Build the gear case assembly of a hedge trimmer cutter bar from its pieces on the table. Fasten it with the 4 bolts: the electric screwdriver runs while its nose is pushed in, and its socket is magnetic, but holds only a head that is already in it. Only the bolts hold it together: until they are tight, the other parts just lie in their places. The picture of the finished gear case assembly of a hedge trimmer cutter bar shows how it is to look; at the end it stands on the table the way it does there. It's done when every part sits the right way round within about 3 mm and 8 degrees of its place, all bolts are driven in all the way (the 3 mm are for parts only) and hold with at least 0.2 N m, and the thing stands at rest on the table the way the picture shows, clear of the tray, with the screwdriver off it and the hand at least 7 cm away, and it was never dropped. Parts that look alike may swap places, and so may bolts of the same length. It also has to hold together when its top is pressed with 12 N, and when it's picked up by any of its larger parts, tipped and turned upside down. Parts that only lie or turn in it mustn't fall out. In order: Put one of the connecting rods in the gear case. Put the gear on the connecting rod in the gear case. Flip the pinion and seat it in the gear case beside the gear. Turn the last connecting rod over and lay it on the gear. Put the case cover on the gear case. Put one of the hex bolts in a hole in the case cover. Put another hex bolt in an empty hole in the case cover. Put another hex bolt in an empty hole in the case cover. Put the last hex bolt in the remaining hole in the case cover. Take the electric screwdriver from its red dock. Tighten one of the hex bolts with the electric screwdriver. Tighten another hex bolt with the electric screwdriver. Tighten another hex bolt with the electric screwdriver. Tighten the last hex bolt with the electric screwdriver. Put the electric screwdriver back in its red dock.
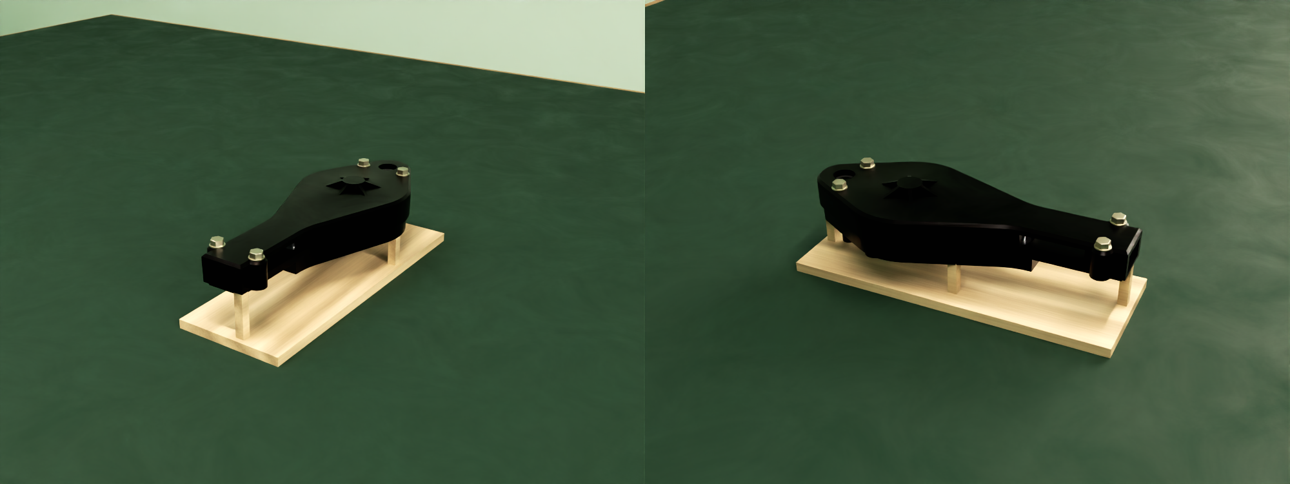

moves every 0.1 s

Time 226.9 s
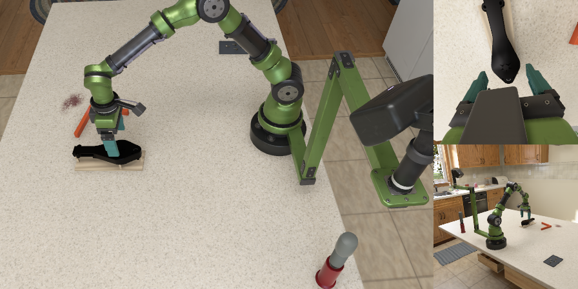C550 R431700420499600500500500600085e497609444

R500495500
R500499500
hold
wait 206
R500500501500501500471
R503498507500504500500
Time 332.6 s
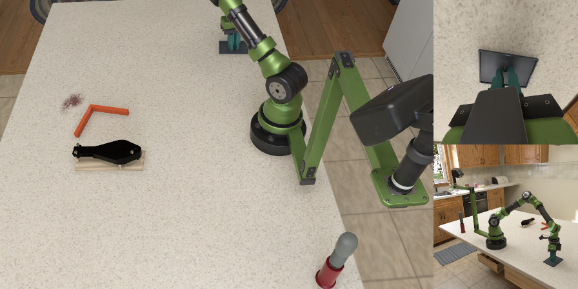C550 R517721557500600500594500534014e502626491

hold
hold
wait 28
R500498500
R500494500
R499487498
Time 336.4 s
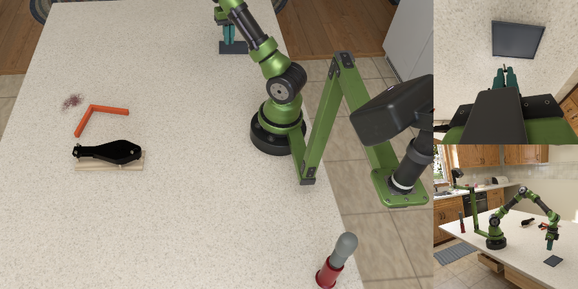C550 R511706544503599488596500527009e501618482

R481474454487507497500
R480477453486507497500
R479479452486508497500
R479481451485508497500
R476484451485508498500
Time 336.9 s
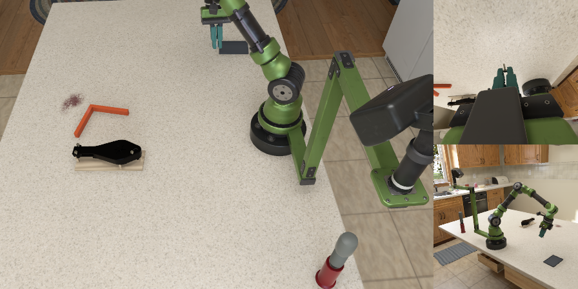C550 R500694518505593463599500513008e501610469

R471489453485509499500
R468493455484509499500e494501489
R466496456484508499500
R466497456484508500500
R467496454485509501500
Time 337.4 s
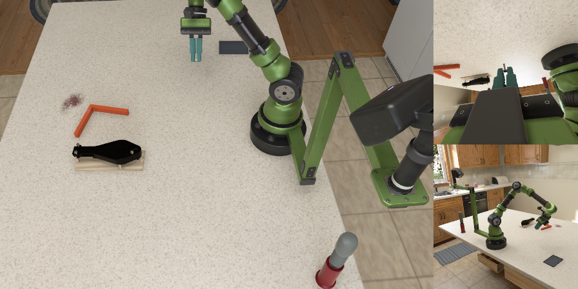C550 R482691494498579439600500497008e499610463

R470497453485509501500
R473498452486508501500
R475499452486508502500
R477499451486508502500e495501483
R479501450486508503500
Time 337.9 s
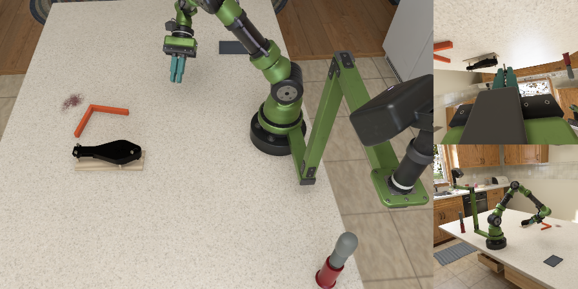C550 R469690470486562423599500483008e498609455

R482503448487508503500
R484505448487508503500
R485507448486508504500
R485509449486508504500e489509482
R485511452487508505500
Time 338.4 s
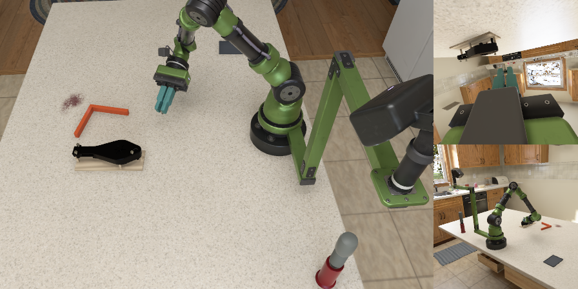C550 R459694439469537412594500467008e495611445

R485512456488508505500
R486512460488507504500
R489509468491505503500
R492505479494504503500
R496502488497502502500
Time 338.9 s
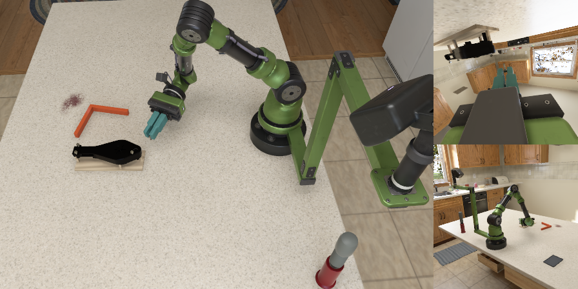C550 R453698422458520411590500457008e489618438

R499501496
hold
hold
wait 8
R495500500
R487500501
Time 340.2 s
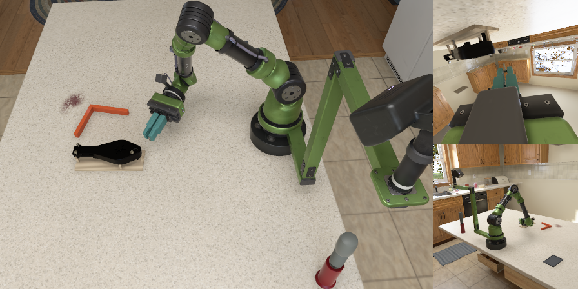C550 R452698422458519411590500457008e488619438

R480501501e494508493
R476501501
R478502500500501500500
R484504501
R491507501
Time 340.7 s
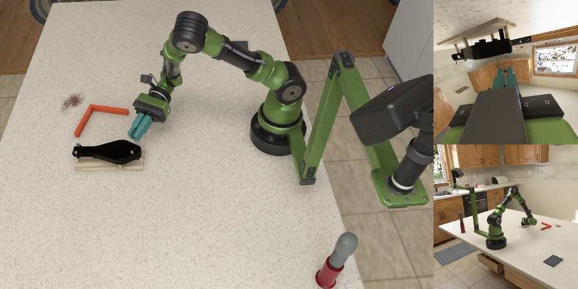C550 R441699422458519411590500457008e485623435

R496507500
R498506500
R499504501
R500503501
hold
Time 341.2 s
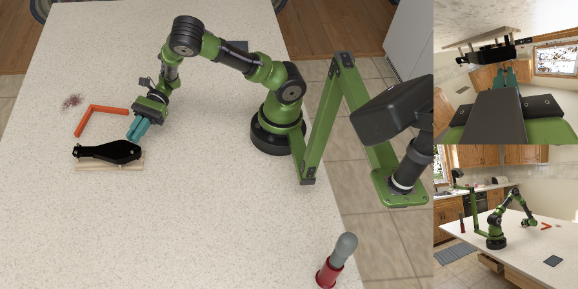C550 R440702423458519412590500457008e483626436

hold
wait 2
R500501500
R499502500
R499503501
R500504500
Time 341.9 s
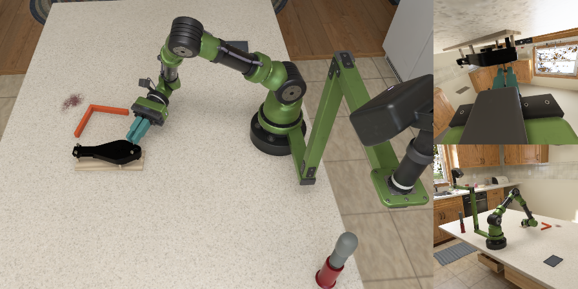C550 R440703423458519412590500457008e483627436

R500504500
R500505500
R500500500
hold
hold
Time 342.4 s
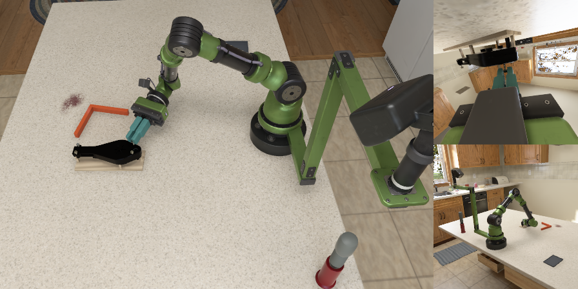C550 R440703423458519412590500457008e483627436

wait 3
R500500500
R500501500
R500503500
hold
R501504500
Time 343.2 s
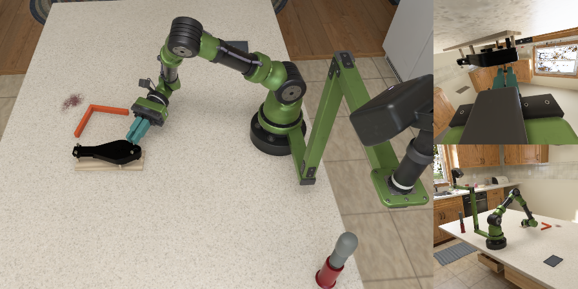C550 R440703423457519411590500457008e482627436

R501503499
R500503500
hold
R502503500
R502503499
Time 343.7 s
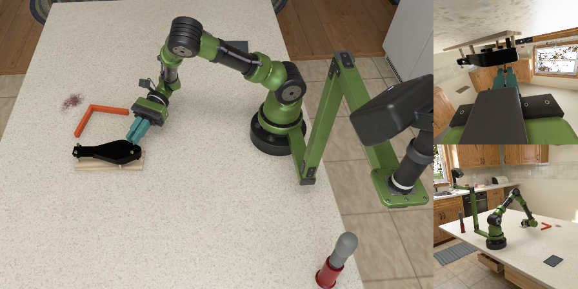C550 R440703423457518412590500456008e482627436

R501503499
R500503498
hold
R500503499
R499503500
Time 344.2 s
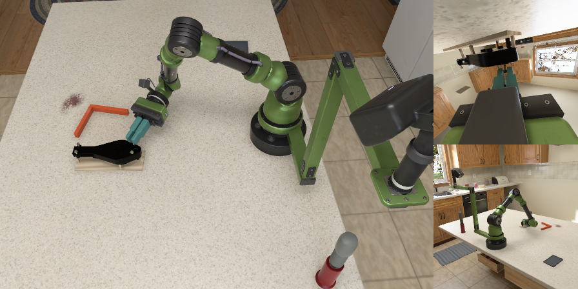C550 R440703423457519411590500457008e482627436

hold
R500503501
R502502501
hold
R503503502
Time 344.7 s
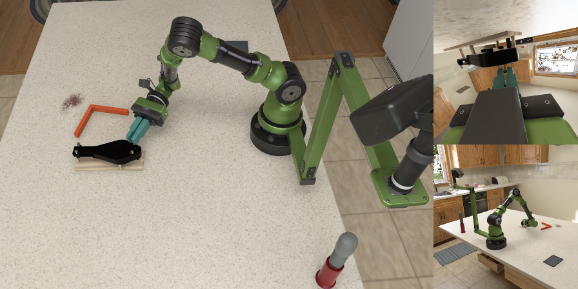C550 R440704423457519412590500457008e482627437

hold
R503503500
R504503500
hold
R502504499
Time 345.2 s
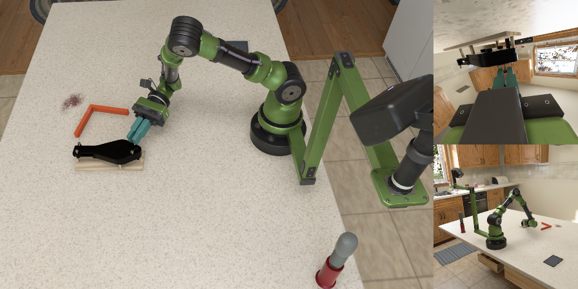C550 R440703423457518412590501456008e482627437

R502504498
R501503497
hold
R500503496
R499503497
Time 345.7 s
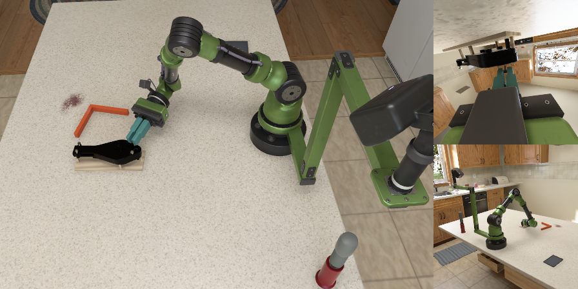C550 R440704422457519412590500456008e483627436

R499503498
R501503499
hold
R502503500
hold
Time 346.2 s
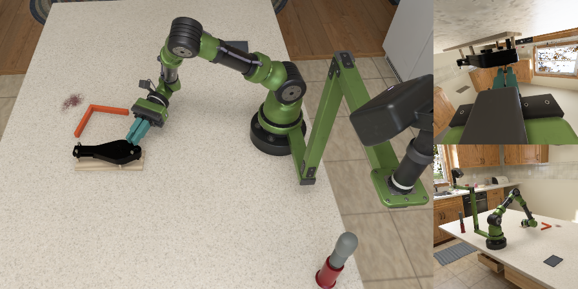C550 R440704423457518412590500456008e482627436

R501504500
R501504500501500499500
hold
hold
R502504499501500500500
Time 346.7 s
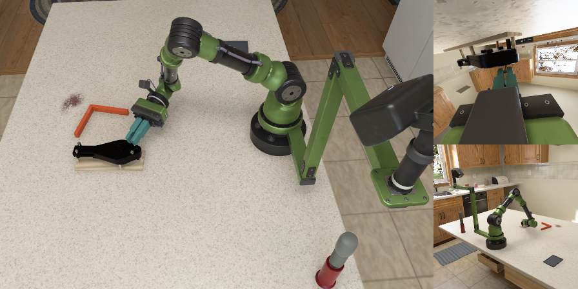C550 R440704423457518412590500456008e482627436

R501503500
R500503500501500499500
hold
R500503501
hold
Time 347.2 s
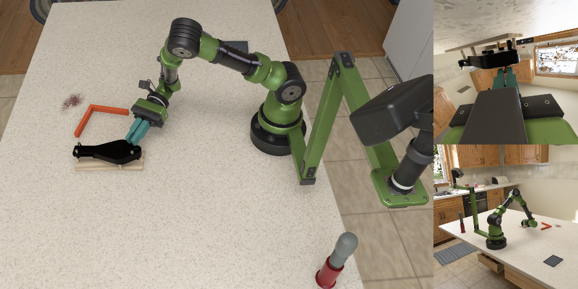C550 R439704423456519412590500456008e482628436

R500502502
hold
R500502502500500500500
R501503501
R501503501500500500500
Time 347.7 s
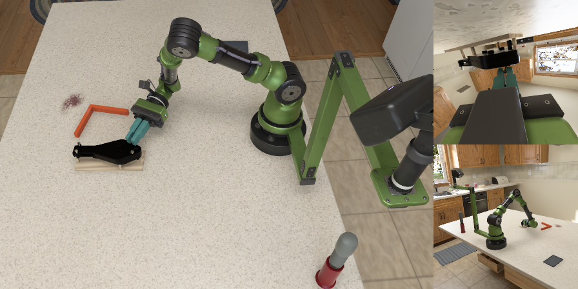C550 R439704423457518412590500456008e482628437

R501504500
hold
R501503500500500500500
hold
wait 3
R502503499
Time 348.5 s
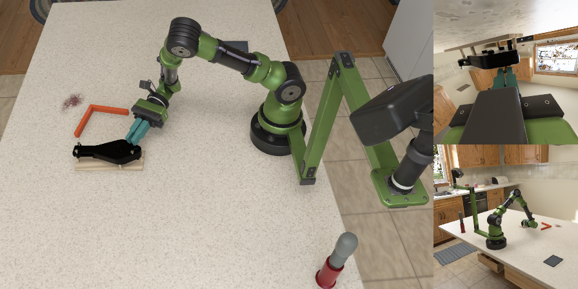C550 R439704423456516411590500456008e481628438

R501503499
R500503498
R500503499
R499503500
hold
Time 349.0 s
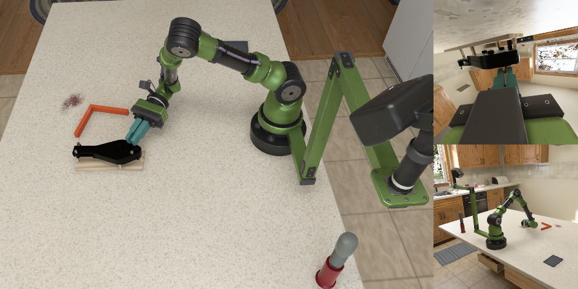C550 R439704423457516411590500456008e481628438

R500503501
R501503502
hold
R501502502501500499500
R502503503
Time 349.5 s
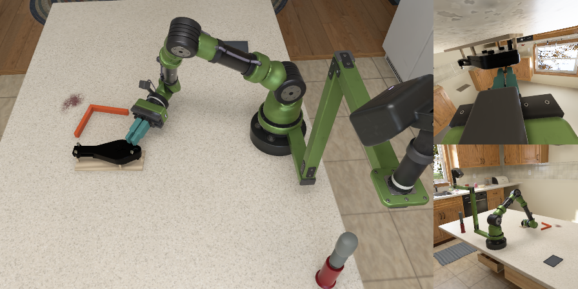C550 R439704423457516411590500456008e481628438

R503503502
R504503502
R504503501
hold
R503504500
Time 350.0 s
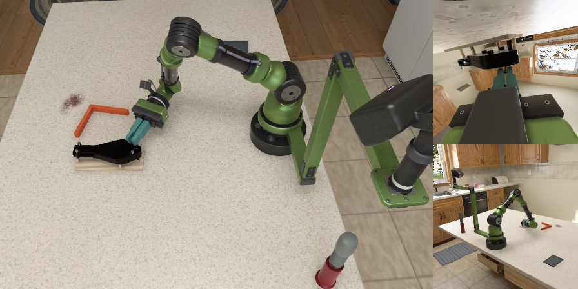C550 R439704423456516412590500456008e481628438

R503504499
hold
R502503498
R501503497
R500504497
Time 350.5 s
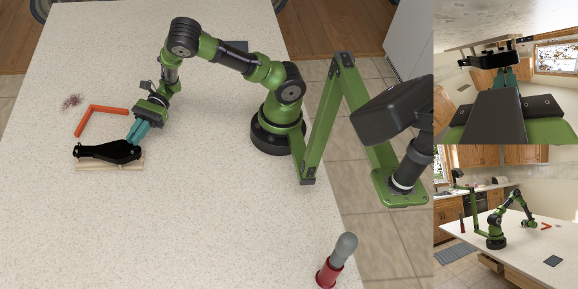C550 R440705423456516412590500456008e482628438

R499503498
R498503498
hold
R497503499
R497502500
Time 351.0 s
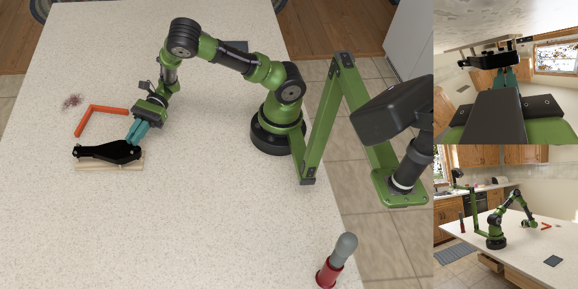C550 R439705423457517411590499457008e481628438

R497502501
R497502502
R497502503
R497502504
R498502504
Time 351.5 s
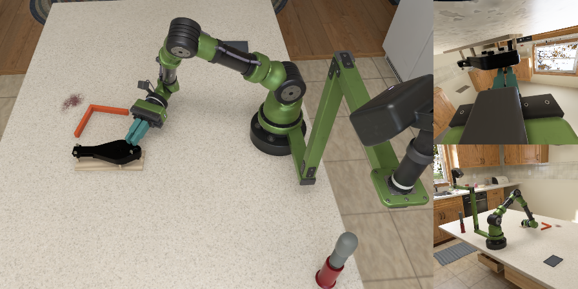C550 R439705423458517411590499457008e481629438

R500502504501500501500
R502502502501499500500
R503502501501498500500
R503502500
R502503500501499499500
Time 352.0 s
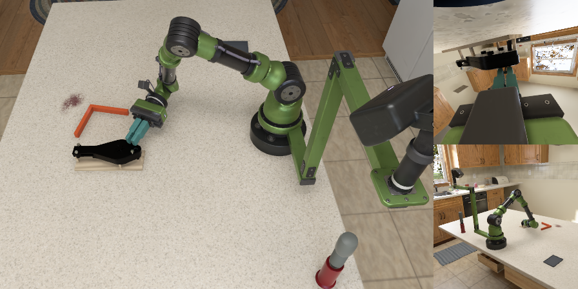C550 R439705423459516410591500459008e481629439

hold
hold
R502503500
R504503501
hold
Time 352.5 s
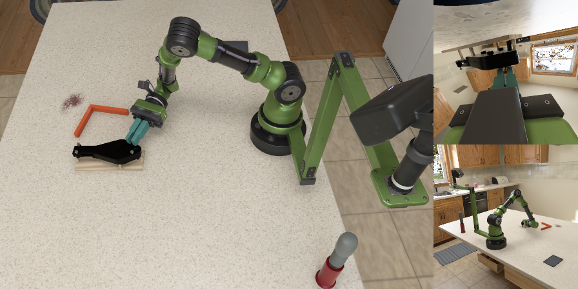C550 R439705423460516410591500459008e481629439

R504504501
R505504500
R505503501
R501501501
R500502501500500500500
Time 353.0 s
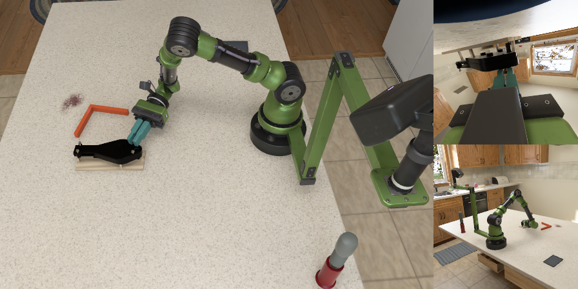C550 R440705423460517410591500459008e481629439

R499503501
hold
R500504500
R501503500500501500500
R501502500499500500500
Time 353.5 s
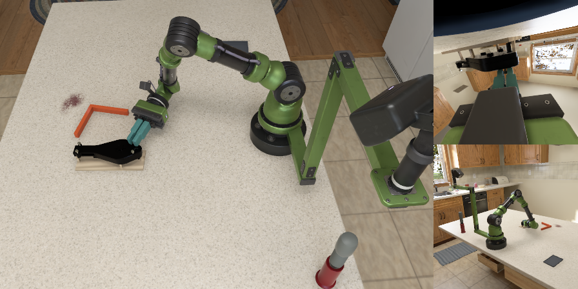C550 R440705423459515410591500459008e481629440

hold
R501502500500499500500
R500500500500500500500
hold
hold
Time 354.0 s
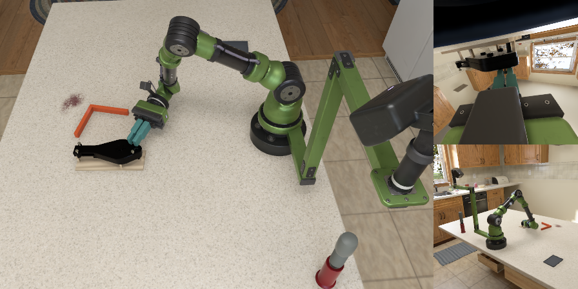C550 R440705423460514410591500459008e480630441

hold
hold
R500500500500500500514
R500500500500500500506
hold
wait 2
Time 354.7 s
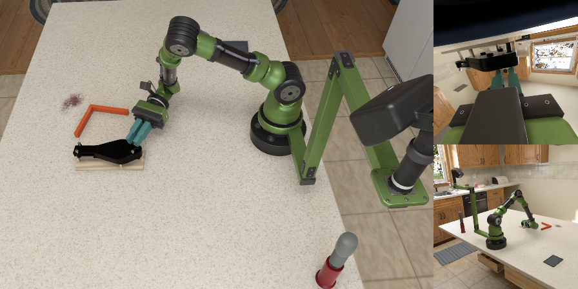C550 R440705423460514410591500459014e480630441

hold
hold
hold
hold
hold
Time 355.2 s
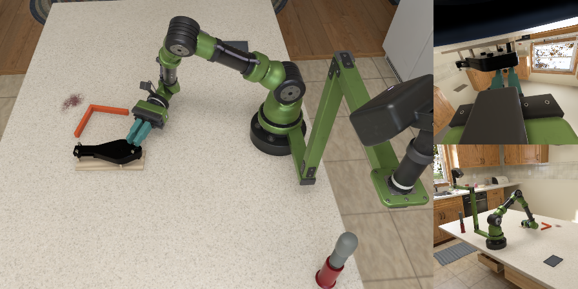C550 R440705423460514410591500459014e480630441

hold
hold
hold
hold
hold
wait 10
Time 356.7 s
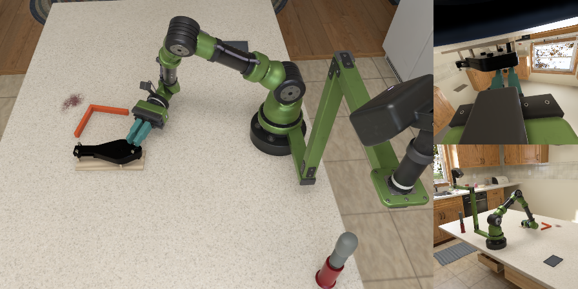C550 R440705423460514410591500459014e480630441

hold
hold
hold
hold
hold
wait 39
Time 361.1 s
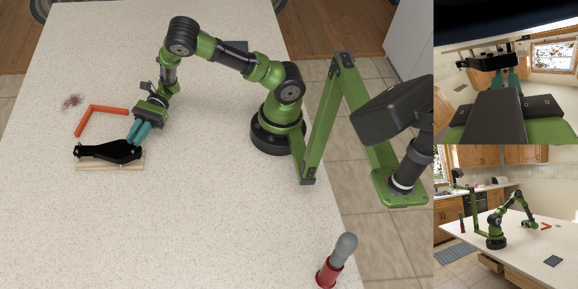C550 R440705423460514410591500459014e480630441

hold
R500499500
R501496500
R501491499
R500485499
R498482499502497499500
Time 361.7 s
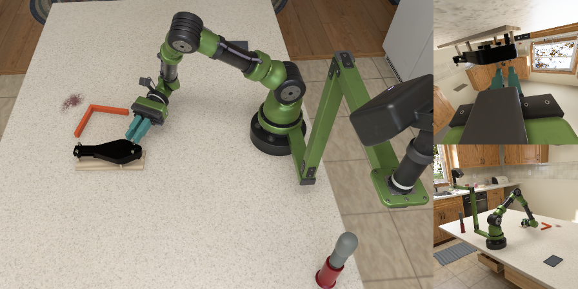C550 R440701423460514410591500459014e482626440

R495487499508489498500
R492493497512482498500
R490497497515479497500
R489499497517477497540
R488500498517476499540
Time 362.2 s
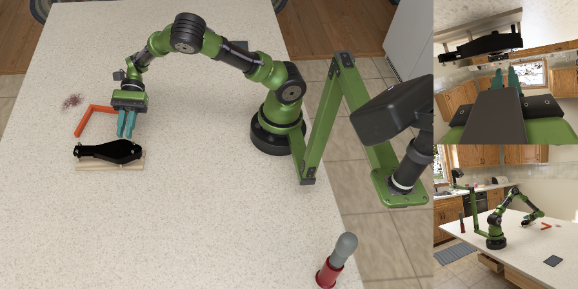C550 R435698422495540408600501495014e484624436

R488500499517476500540e494511493
R487501499517477502540
R486502499517477504529
R486502499517477505500
R485503500516476507500
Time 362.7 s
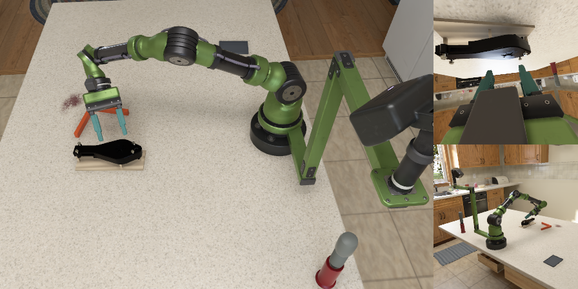C550 R428698421529567432592501540055e480632434

R485503500515476508500
R485503501514477510500
R483503500513477511500
R481503500513476512500
R481503501512476513500
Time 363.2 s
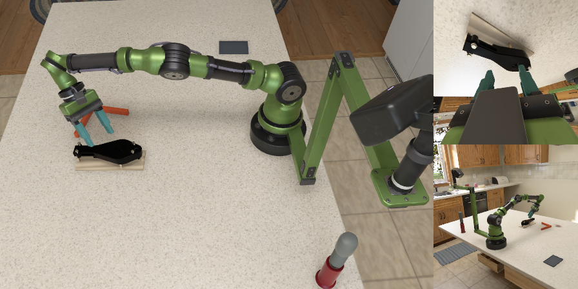C550 R419700422537587468565501576055e475642434

R481502501510476514500
R481502500509477515500
R480503499508477516500
R479502499506476517500
R478501498504477516500
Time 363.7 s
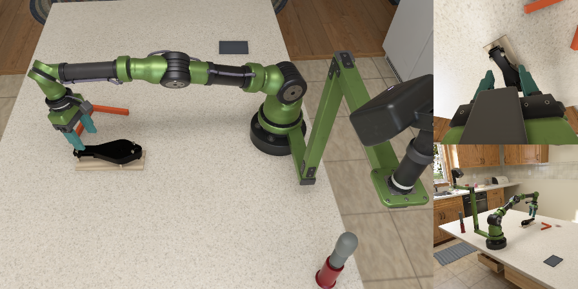C550 R408701422517598495525501597055e476644429

R481500497503480515500
R484501498503483513500
R488500498502487509500
R492500498501492506500
hold
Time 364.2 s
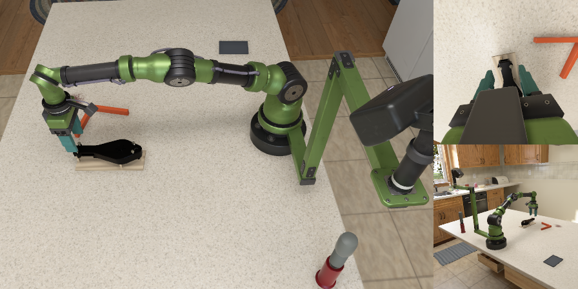C550 R401701421500600501500499600055e479639424

hold
hold
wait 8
R500503500
R500510499
R500516498e500505494
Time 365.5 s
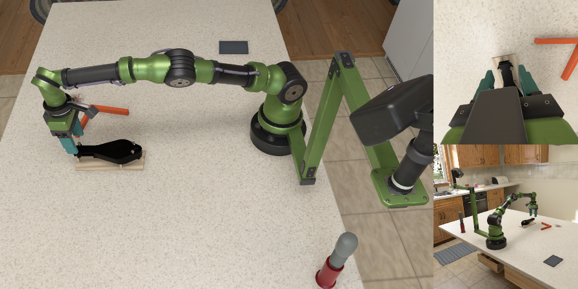C550 R401704420500600500500500600055e479639424

R501518499
R501516500
R500512500
R500508500
hold
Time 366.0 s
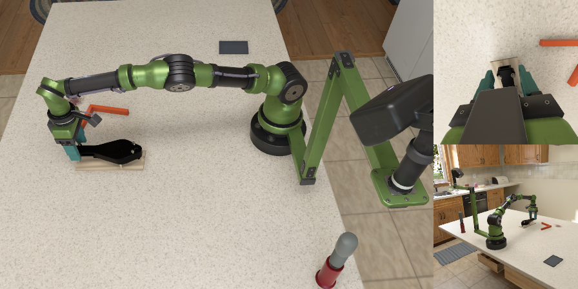C550 R402711420500600501500499600055e478642422

R500501500
hold
hold
R500500500500500500493
hold
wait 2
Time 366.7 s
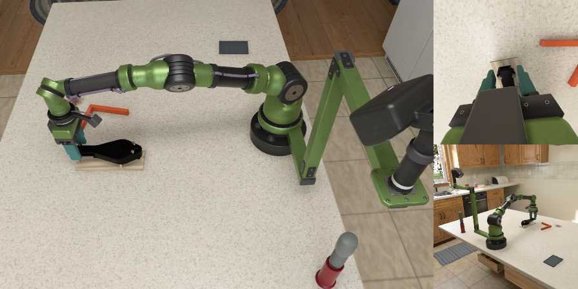C550 R402711420500600501500499600048e478642422

R500500500500500500493
hold
R500500500500500500493
hold
hold
